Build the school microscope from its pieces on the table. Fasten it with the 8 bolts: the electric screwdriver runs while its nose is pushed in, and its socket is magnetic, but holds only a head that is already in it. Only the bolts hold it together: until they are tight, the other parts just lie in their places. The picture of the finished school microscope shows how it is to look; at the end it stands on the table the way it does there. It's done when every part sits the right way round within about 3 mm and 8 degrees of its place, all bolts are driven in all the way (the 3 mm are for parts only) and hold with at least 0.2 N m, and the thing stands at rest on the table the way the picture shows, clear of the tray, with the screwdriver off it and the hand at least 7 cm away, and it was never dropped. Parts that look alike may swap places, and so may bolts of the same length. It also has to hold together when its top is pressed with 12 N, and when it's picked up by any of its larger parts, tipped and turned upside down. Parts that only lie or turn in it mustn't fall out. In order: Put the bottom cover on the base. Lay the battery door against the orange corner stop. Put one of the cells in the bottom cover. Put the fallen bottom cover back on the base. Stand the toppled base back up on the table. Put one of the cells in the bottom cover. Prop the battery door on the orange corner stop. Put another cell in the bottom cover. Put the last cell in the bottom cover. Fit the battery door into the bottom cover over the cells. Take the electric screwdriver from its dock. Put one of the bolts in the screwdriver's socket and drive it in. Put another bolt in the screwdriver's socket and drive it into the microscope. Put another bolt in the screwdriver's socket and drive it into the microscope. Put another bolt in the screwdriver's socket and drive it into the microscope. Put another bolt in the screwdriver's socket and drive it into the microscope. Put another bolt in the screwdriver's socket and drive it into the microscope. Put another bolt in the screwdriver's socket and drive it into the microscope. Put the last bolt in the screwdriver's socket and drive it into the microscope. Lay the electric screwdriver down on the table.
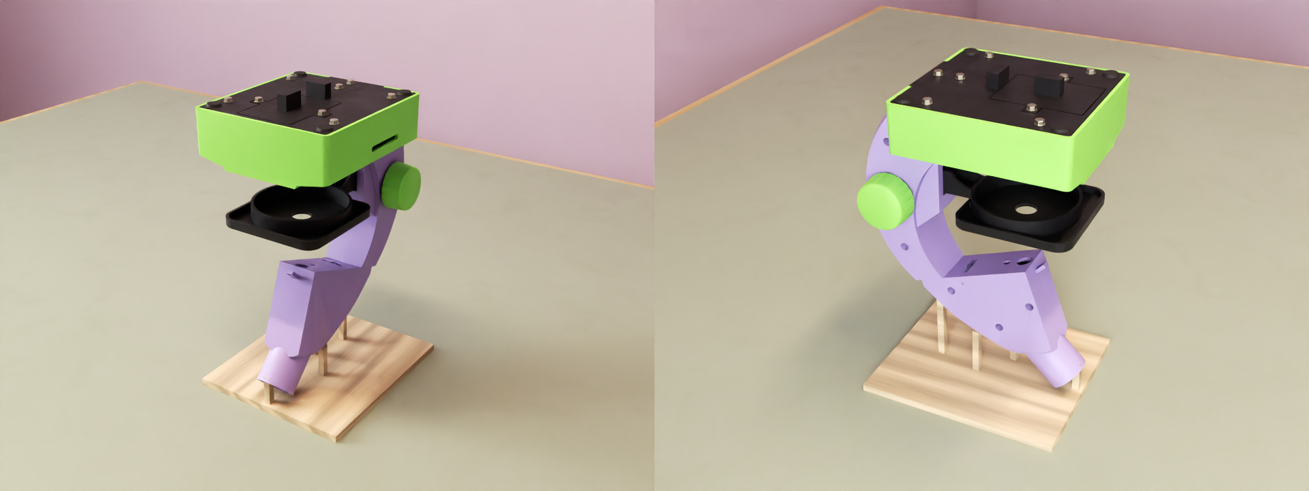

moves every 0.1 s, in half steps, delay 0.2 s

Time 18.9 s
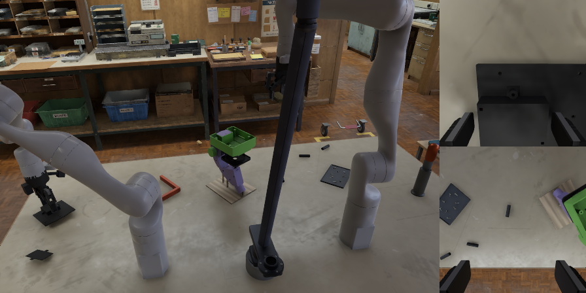C530 R556612527500600500401500486085e606531467 L331701487512599490575485435073e355577439

hold
hold
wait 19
R497498501500504504460 L500494500
R493496501499512511460 L500482500
R488496501496520520460 L504458500
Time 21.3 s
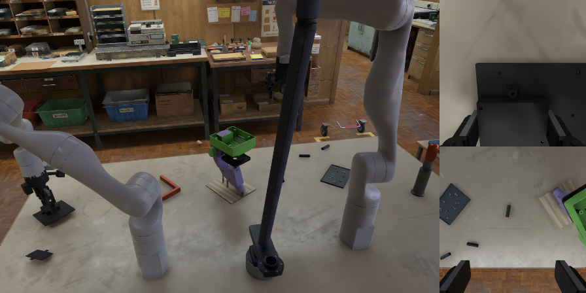C530 R556612527499600500401499487085e606531466 L331700487512599490575484435064e355577439

R481496501491530529460 L512430502
R477492501488536535480 L535420503500492496500
R475490500487536538500 L567426506498474487500
R474490502485536537500 L590440509495462479500e523470492
R473492504480536537500 L599446514494458477500
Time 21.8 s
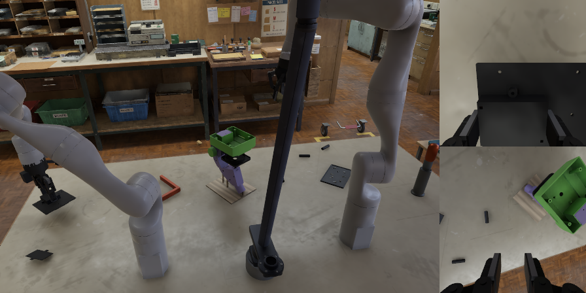C530 R550611527473596496405473515026e609530461 L339684487516598492580482442064e362567436

R473490504478534538500 L600450517493460476500
R478490504476534537500 L602450518491460475500
R478490502474532536500 L602448520488462476500
R477492501472530535500 L603448519488462476500
R476492503470528536500 L605450520488462476500
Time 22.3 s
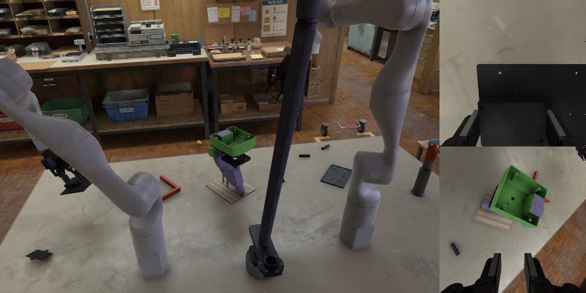C530 R543608528441580491428453551026e612530460 L365670492538592495589462477064e369559436

R475492500468526535500 L602450518485462476500
R477492501466526534500 L602452518484464475500e521482500
R475492500465524536500 L602450518482466475500
R477494501463520535500 L602448518480466474500
R478494499462518534500 L603448519480468474500
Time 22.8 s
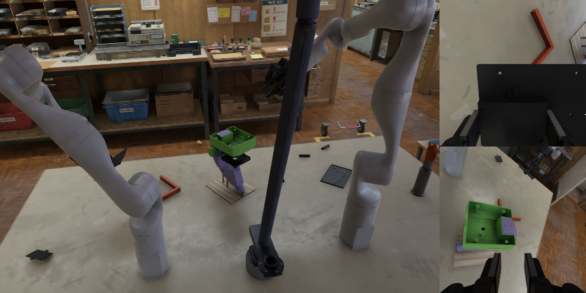C530 R537606528417554488459455579026e617532466 L393656496558582499581443514064e377552436

R479496498460516533500 L604448517478468473500
R477496497460512533500 L604446517477470474500
R477496497459510535500 L602448516476470473500
R478496495459508535500 L602450516476472473500e521486502
R481498497462506529500 L602452518474472473500
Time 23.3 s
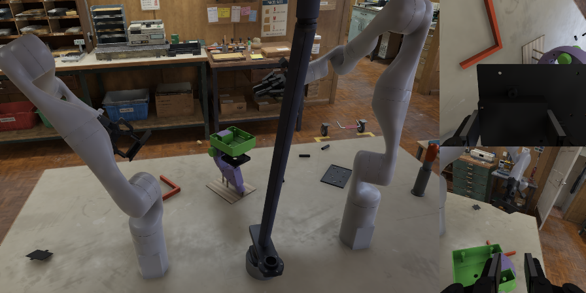C530 R530604528403521486482479596026e625537480 L421642501575566503557433548064e386546438

R484498496470502523500 L601450519472474472500
R490498497480500517500 L599448519472476472500
L600446517472478472500
L602448516469478472500
L602450516468480471500e518492509
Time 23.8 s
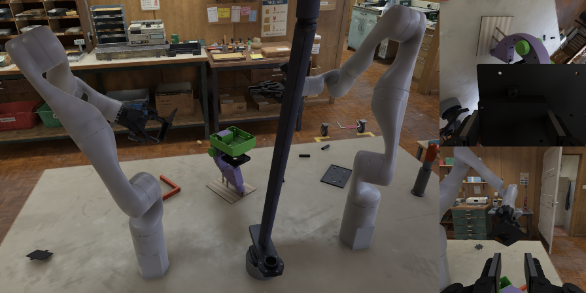C530 R527604527401500486486500599026e630545493 L449628506588548507527439575064e393543440

R500500500 L602450516468482471500
L602448516468484471500
L602448516468484471500
L601448515468486471500
L598452516468488471500
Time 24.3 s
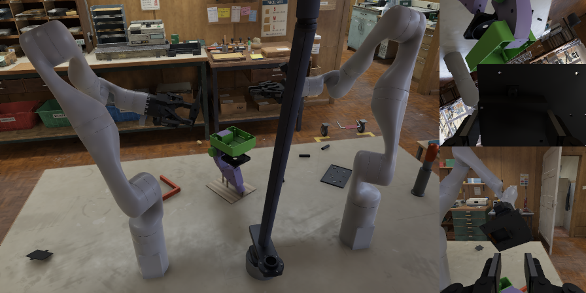C530 R527604527401500486486500599026e630545493 L477614510596527510501462593064e399540444

L594458514469490472500
L588468513471492473500e495514540
L581480514472494476500
L568490513476494481500
L550498508485496485500
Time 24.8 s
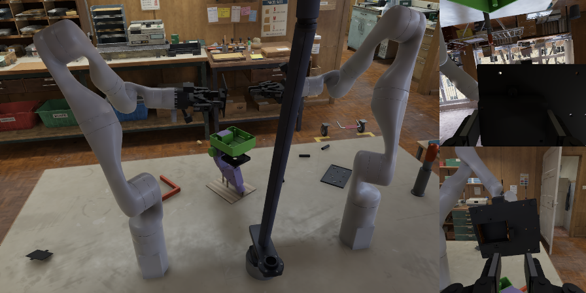C530 R527604527401500486486500599026e630544492 L501604514599506512488491599064e401543454

L531500505491496491500
hold
hold
hold
hold
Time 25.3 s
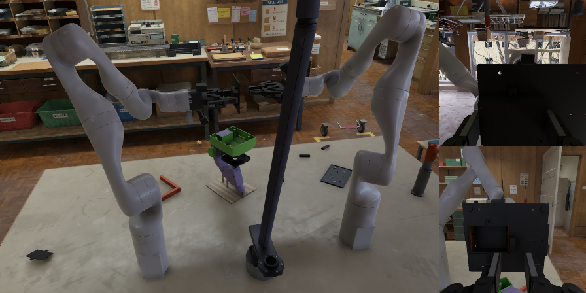C530 R527604527401500486486500599026e630544492 L509604515599500515485500599064e401545460

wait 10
R492500498
R481500497499500502496
R466502496
R459504496
R460500495
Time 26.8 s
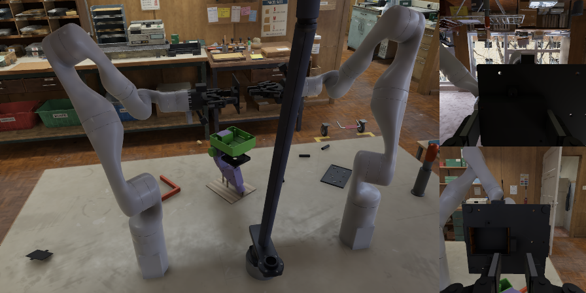C530 R524604527401499486486500599026e629545494 L509604515599500515485500599064e401545460

R469498495
R477498497
R481500497 L500500500
hold
hold
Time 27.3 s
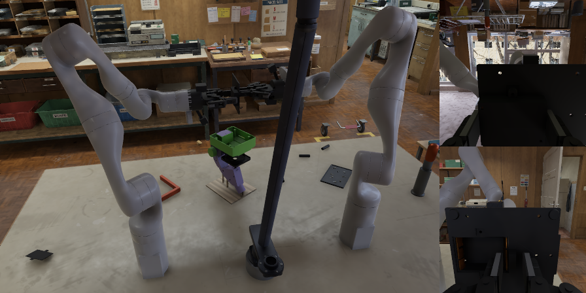C530 R515604526401499486486500599022e625545496 L509604515599500515485500599064e401545460

hold
R500500500500500500478
hold
hold
hold
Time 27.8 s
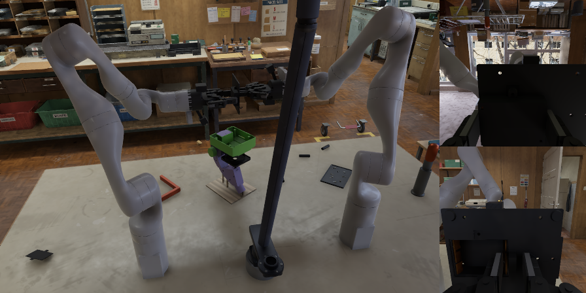C530 R514604526401499486486500599012e625545496 L509604515599500515485500599064e401545460

hold
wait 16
L500500500500502500515
hold
L500500500500500500500
hold
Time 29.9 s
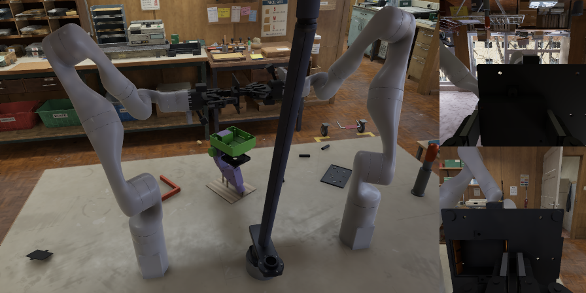C530 R514604526401499486486500599007e625545496 L509604515599500514486500599064e400546460

L500500500
hold
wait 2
L497500501
L488500498
R502500501 L471500496
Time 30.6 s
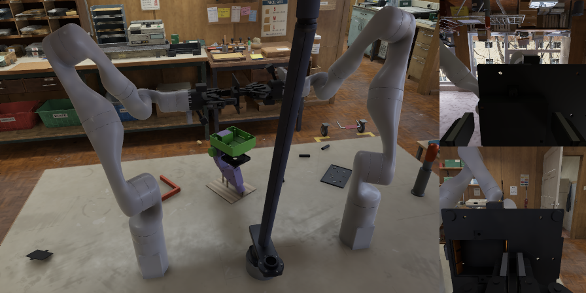C530 R514604526401499486486500599007e625545496 L509604515599500514486500599079e401546460

R513500500 L445500489
R521504500502500496500 L422504481504500502500
R516512495511496479500 L409518472512502511500
R504520488519494460500 L407530462520504522500
R489524487524492451500 L408538456526504527500e503480434
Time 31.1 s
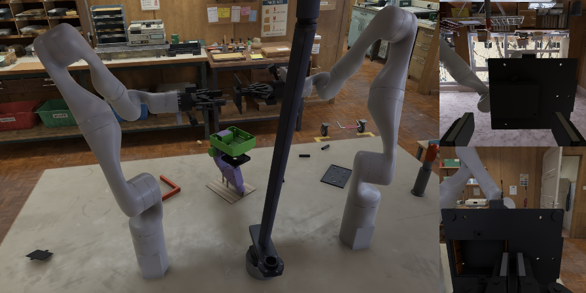C530 R517605525401502485485499599007e625543492 L495605512599502515485498599079e397544451

R478526486524492451500 L412542453527506530500
R474524484524490451500 L413544451529508531500
R475522482524488451500 L411544450529510531500
R476524485523488453500e447482454 L411544450527510530500
R479524489522488455500e444488466 L414544450527512530500
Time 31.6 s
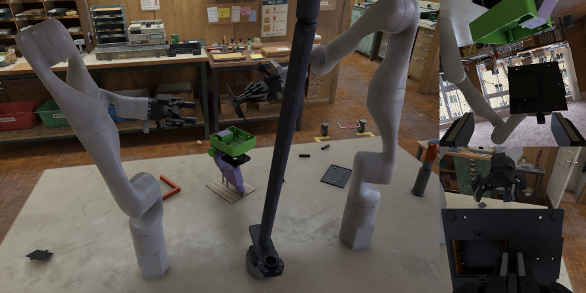C530 R513612521413546482473487596007e612534474 L470615500596524514493471595079e400538434

R483526489520486454500e443494479 L415544451526514532500
R487528491518484453500e444498491 L413546451524516531500
R488530493518484453500e438504501 L415546451523516530500
R489532494516482452500e432508509 L417544451523516530500
R494534494514482453500e424514514 L415546451523520530500
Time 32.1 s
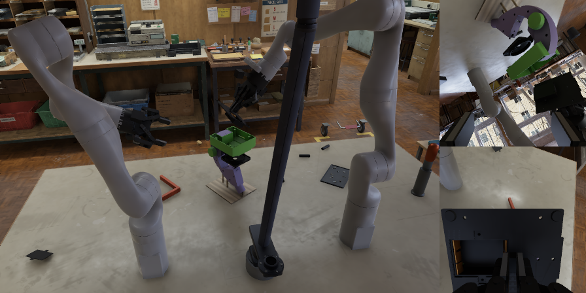C530 R509619519443581484455485588007e597532470 L447627486588546513514449585079e403536425

R500538496512480452500 L411548450523522530500
R502534496511482458500 L411548450523522530500
R503526499509486466500 L413546451522522532500e498500474
R503514499504492480500 L411546450520524531500
R501508498 L409546449517526532500
